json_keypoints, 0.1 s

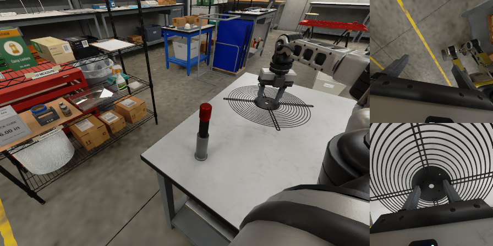R 335 -664 881, -1 0 -100, -75 -67 1, 57. L 351 298 1006, -1 0 -100, -50 -87 0, 110. Base. Head -39 40. Camera 107 -53 1227, 60 -48 -64, -62 -78 0
{"right": {"points": [336.1, -663.4, 1001.2, 364.1, -638.2, 880.9, 306.5, -689.8, 881.5]}, "left": {"points": [351.9, 298.2, 1126.0, 318.9, 242.0, 1006.1, 383.6, 354.5, 1005.8]}, "base": [0.0, 0.0, 0.000], "head": [-0.672, 0.697]}

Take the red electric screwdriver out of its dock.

{"right": {"points": [346.4, -652.4, 1030.1, 369.5, -615.3, 909.9, 321.8, -689.6, 910.3]}, "left": {"points": [351.7, 298.6, 1125.8, 318.8, 242.3, 1006.0, 383.5, 354.8, 1005.6]}}
